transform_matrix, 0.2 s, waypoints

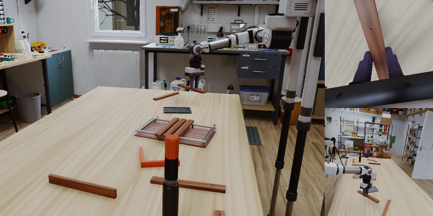R 640 -223 89, 1 0 -100, 68 73 1, 25. Base. Camera 501 1528 494, 17 -94 -29, -98 -19 1
matrix: -0.729 0.684 0.005 0.640 0.684 0.729 0.004 -0.223 -0.001 0.006 -1.000 0.089; gripper: 0.025
base: 0.000 0.000 0.000

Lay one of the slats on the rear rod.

matrix: -0.723 0.691 0.005 0.641 0.691 0.723 0.004 -0.218 -0.001 0.006 -1.000 0.089; gripper: 0.000
